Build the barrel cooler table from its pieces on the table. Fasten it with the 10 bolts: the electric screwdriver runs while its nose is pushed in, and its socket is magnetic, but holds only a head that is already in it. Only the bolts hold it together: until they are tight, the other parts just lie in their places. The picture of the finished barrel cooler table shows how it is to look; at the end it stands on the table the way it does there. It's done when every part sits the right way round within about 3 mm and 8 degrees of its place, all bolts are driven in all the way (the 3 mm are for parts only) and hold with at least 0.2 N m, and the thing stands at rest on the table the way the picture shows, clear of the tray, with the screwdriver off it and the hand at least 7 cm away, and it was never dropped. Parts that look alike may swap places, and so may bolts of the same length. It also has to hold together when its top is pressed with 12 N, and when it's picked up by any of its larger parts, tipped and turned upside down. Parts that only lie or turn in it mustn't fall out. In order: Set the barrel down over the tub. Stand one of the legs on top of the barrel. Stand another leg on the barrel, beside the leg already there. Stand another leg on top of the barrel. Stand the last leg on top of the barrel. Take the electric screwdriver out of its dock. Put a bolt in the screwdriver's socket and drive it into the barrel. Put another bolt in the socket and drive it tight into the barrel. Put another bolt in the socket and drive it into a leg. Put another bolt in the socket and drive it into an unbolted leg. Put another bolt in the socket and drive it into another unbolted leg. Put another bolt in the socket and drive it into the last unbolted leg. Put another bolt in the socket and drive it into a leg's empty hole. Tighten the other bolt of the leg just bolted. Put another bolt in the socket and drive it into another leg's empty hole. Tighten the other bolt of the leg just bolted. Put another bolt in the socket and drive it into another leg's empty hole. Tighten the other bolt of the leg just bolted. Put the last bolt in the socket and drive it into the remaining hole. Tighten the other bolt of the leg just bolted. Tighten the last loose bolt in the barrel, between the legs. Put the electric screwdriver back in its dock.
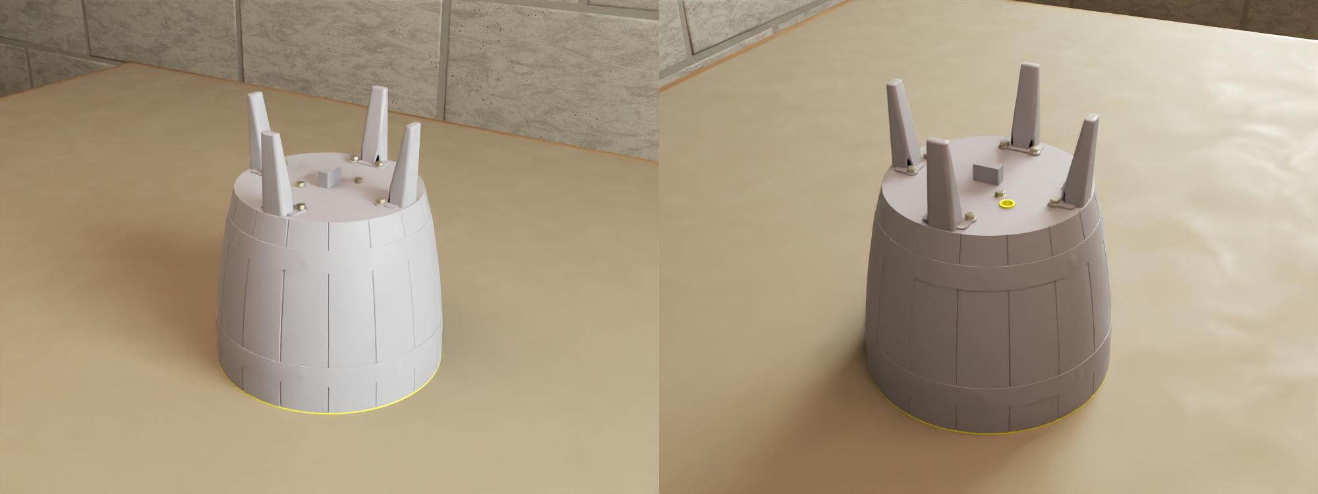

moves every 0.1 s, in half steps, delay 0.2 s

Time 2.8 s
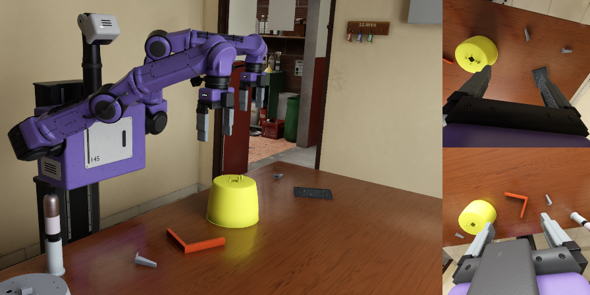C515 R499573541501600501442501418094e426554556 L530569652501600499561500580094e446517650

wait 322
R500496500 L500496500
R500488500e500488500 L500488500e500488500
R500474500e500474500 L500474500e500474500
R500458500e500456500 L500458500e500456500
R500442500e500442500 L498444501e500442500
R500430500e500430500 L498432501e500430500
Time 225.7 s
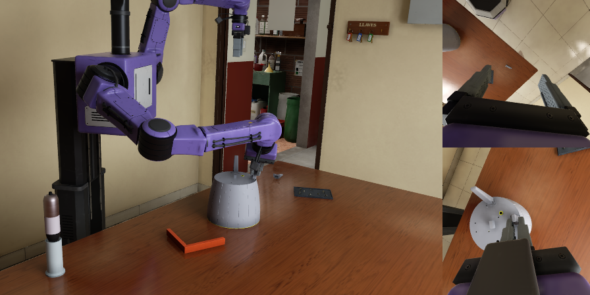C515 R533615601491580559599512499010e463571528 L518526729501600500514499599094e446474685

R500504500
R500504500
hold
hold
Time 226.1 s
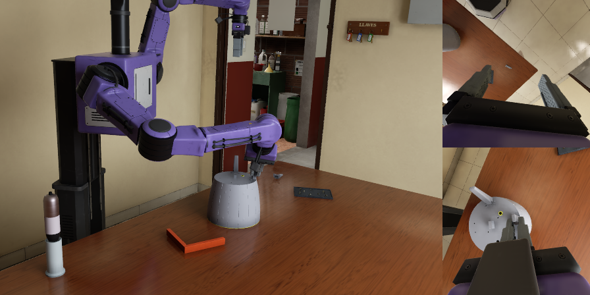C515 R533615601491580559599512499010e463571528 L518526729501600500514499599094e446474685

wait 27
R500502500498500501522
hold
hold
hold
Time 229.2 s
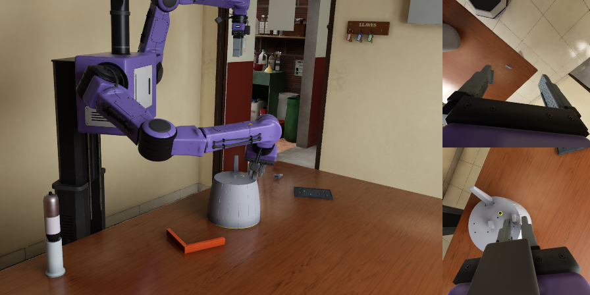C515 R533616601491580559599512499033e463571528 L518526729501600500514499599094e446474685

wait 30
R501490496
R501470489
R496450476500502500500
R484440463497504505500
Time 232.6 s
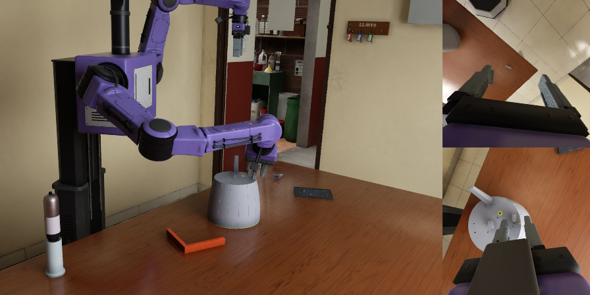C515 R533616601491581558599512499032e463571528 L518526729501600500514499599094e446474685

R463450446494508510500
R438476429489514515500
R419502418487518520506
R403520414483522523500e419490436
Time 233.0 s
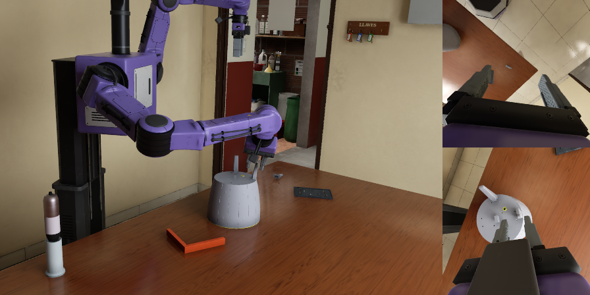C515 R531607596491581558599513497032e461567524 L518526729501600500514499599094e446474685

R399528413482522525500
R398530411480522526500
R400532408480522526500
R400532408479522524500
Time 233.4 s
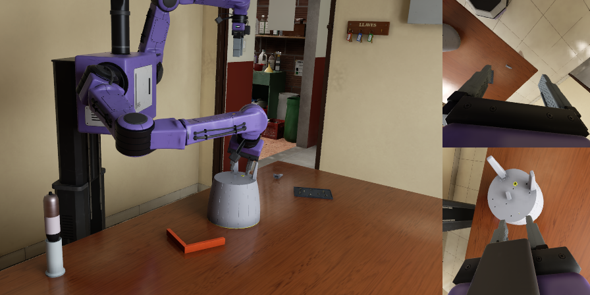C515 R517609583488584552596523484038e449565514 L518526729501600500514499599094e446474685

R401532404477522524500
R404530401477522524500
R407528396476522527500
R409526396476522527500
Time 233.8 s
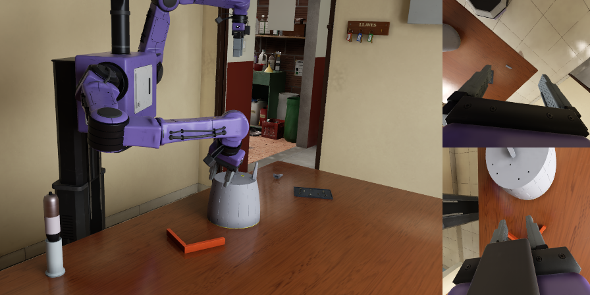C515 R501614568483588545590533470038e435560506 L518526729501600500514500599094e446474685

R411526395474522527500
R409526398474520525500
R409526396474520525500
R409526396474520525500
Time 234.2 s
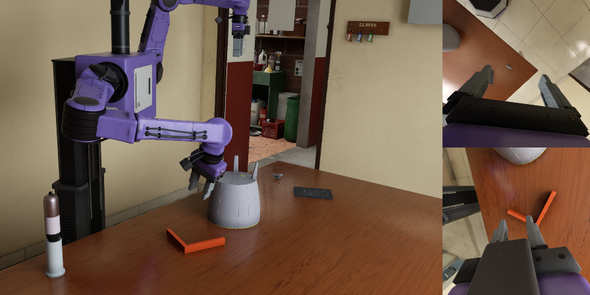C515 R485618550475590534578540452038e420552501 L518526729501600500514499599094e446474685

R408526394474520525500
R409526396474520525500
R409524396472520526500
R407524396472520526500
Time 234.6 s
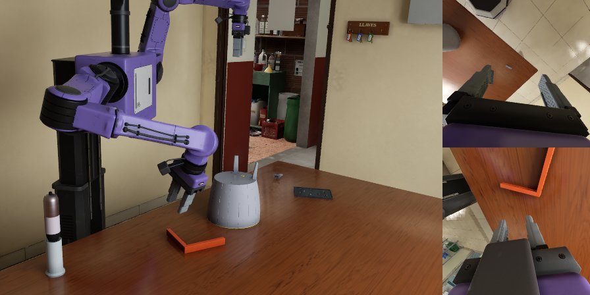C515 R472622536467591526568542440038e412547501 L518526729501600500514499599094e446474685

R407524396472520526500
R405524399472518526500e468470504
R405522399472518526500 Le500500500
R403522397472516526500e477470506
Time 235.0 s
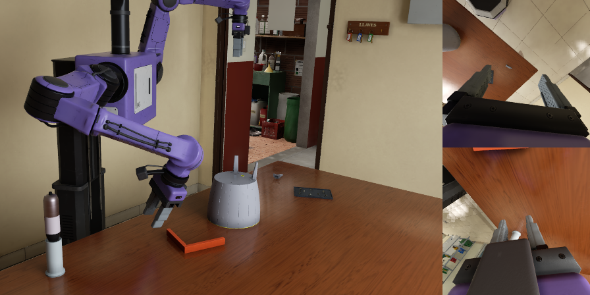C515 R458625519457589517555541427038e405543501 L518526729501600500514499599094e446474685

R400520400472516526500
R398518403469514525500
R397516407469514525500
R394514412469514525500
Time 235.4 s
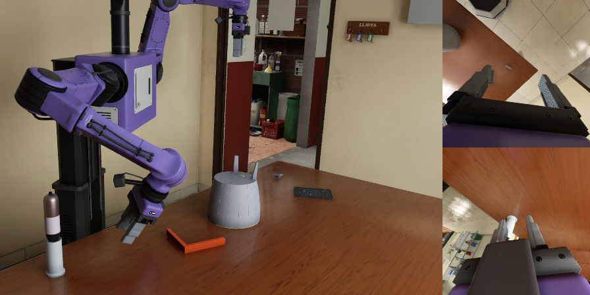C515 R442629503446584509542536417038e400538502 L518526729501600500514499599094e446474685

R393512416471512524500
R390510419471512524500
R389510422471510522500
R385510424471510522500e493484504
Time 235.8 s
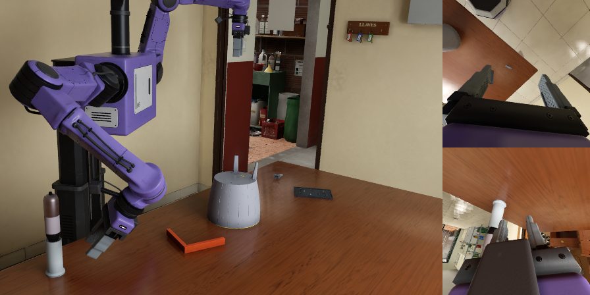C515 R425631489436577501531527409038e398535503 L518526729501600500514499599094e446474685

R382508429471508522500
R380508434471506522500
R381506438470504520500
R379506439470504520500
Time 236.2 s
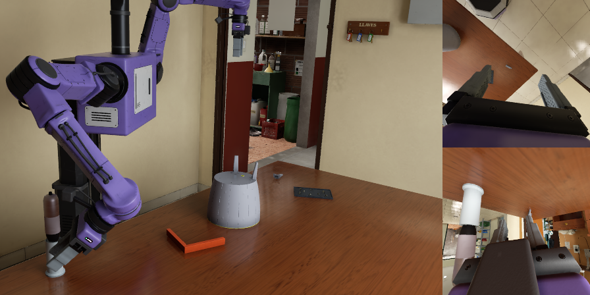C515 R407633477427568493523515404038e396533503 L518526729501600500514499599094e446474685

R377504441472502520500
R378502443474502519500e502500499
R386508451475500517500
R406520463479500514500
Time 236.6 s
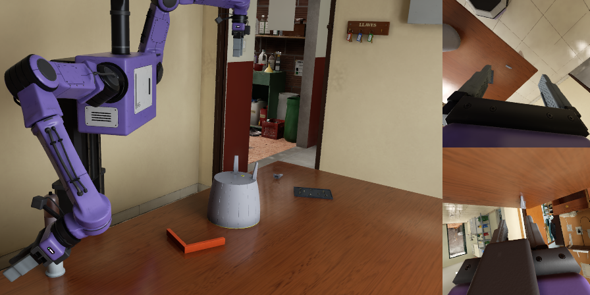C515 R388634467419557485519502402038e395533504 L518526729501600500514499599094e446474685

R435532473484500510500
R465536486
R486530493
hold
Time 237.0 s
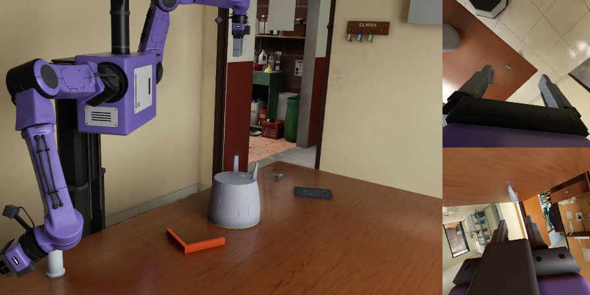C515 R371636460414548480519492402038e397535503 L518526729501600500514499599094e446474685

hold
hold
hold
hold
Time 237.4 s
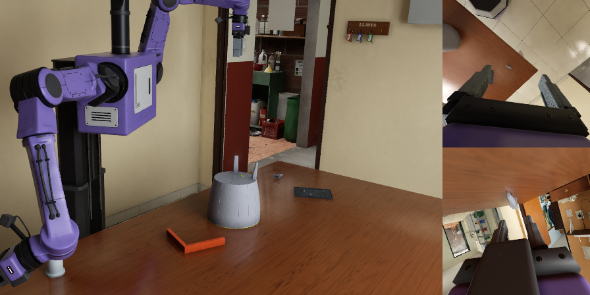C515 R369640459414546479519490402038e398539502 L518526729501600500514499599094e446474685

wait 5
R498502501
R489514499
R479530497
R470542495
R467546492
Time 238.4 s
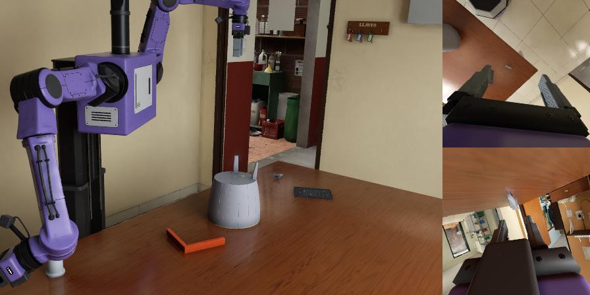C515 R369641459414546479519490402038e398539502 L518526729501600500514499599094e446474685

R471542493
R478534495501498498500
R487522499
R492514500
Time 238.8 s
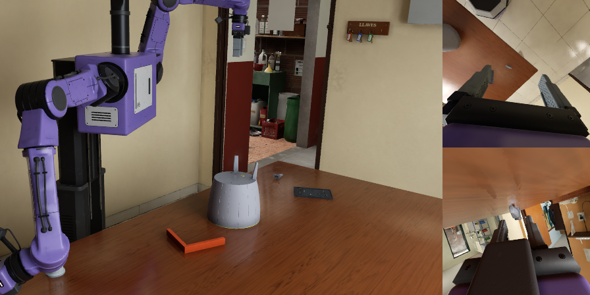C515 R363649458414546479519490402038e402546501 L518526729501600500514499599094e446474685

R494508500
hold
hold
hold
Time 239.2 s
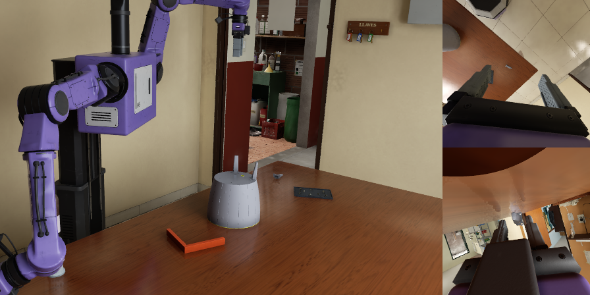C515 R362651458414547478519491402038e402547501 L518526729501600500514499599094e446474685

hold
R500500500
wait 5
R500500500500500500497
hold
R500500500500500500497
hold
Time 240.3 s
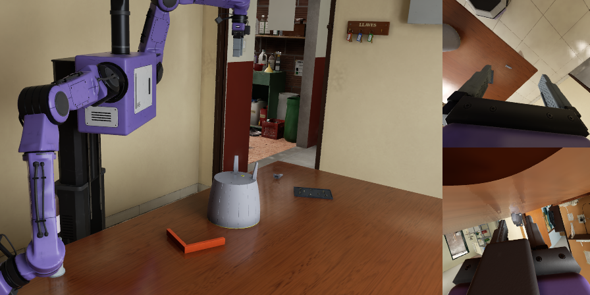C515 R362651457415547478519491402035e402547501 L518526729501600500514499599094e446474685

R498500501500500500497
hold
R500500500500500500497
hold
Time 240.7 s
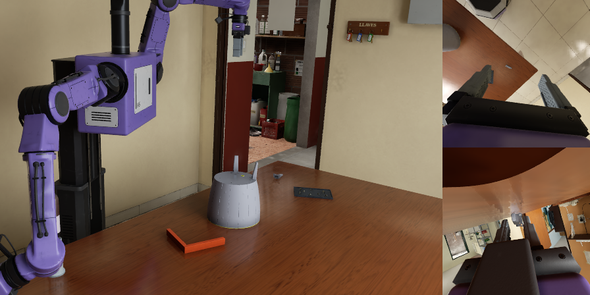C515 R362651457415547478520491402029e402547501 L518526729501600500514499599094e446474685

R501500502500500500497
hold
R501500502500500500497
R500498500
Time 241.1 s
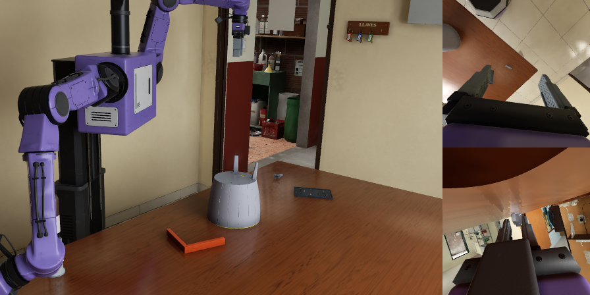C515 R362651457414547478520491402023e402547501 L518526729501600500514499599094e446474685

R500498500500500500497
hold
R500500500500500500497
hold
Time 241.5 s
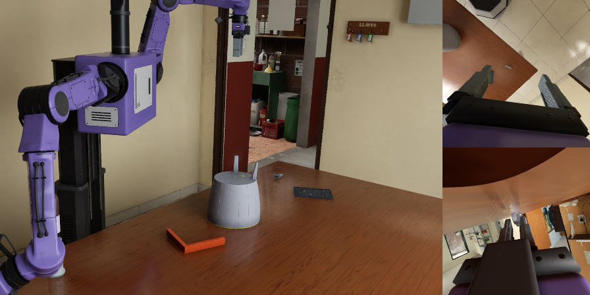C515 R362651458414547478520491402017e402547501 L518526729501600500514499599094e446474685

R500500500498500501497
hold
R500500500500500500497
hold
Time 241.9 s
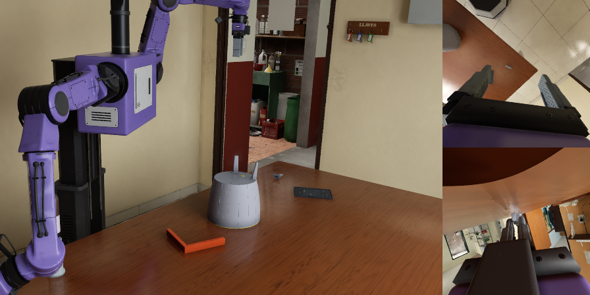C515 R362651458414547478520490402011e402547501 L518526729501600500514499599094e446474685

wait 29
R500498500
R502484501
R508464506502500499500
R530454519509502496500
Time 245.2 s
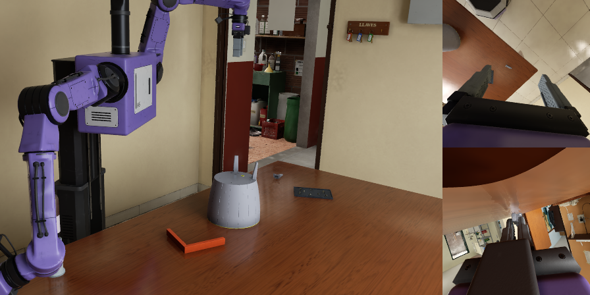C515 R362651458414547478520491402011e402547501 L518526729501600500514499599094e446474685

R559456534518502491500
R589468547528502487500
R608480559535502485500e491470504
R620488566537502484500
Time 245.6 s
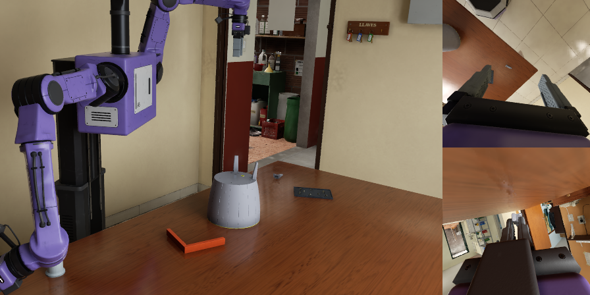C515 R366645460415550481519494402011e398541502 L518526729501600501514499599094e446474685

R625492569539502482500
R624490571538500480500
R621488574536496478500
R619486576535494476500
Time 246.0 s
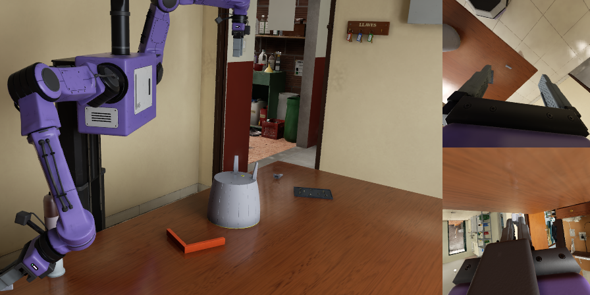C515 R384642469420560492518511402010e397536503 L518526729501600501514499599094e446475685

R621484574533494477500
R621480574533492475500e504498499
R621478576532492473500
R619476576532490471500
